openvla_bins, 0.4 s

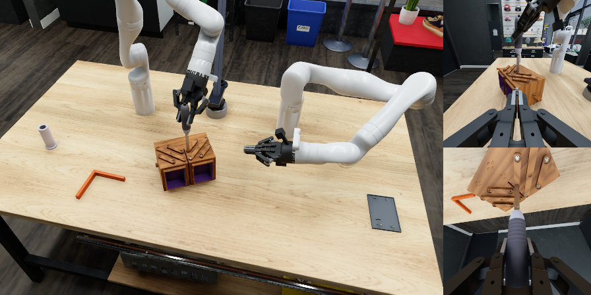R -119 -102 1164, -29 95 10, 90 31 -31, 29. L 101 8 1198, -97 -6 25, 22 -69 69, 2. Camera 1046, 1 -71 -70

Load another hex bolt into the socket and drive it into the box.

144 105 100 128 128 128 0 128 128 128 128 128 128 0
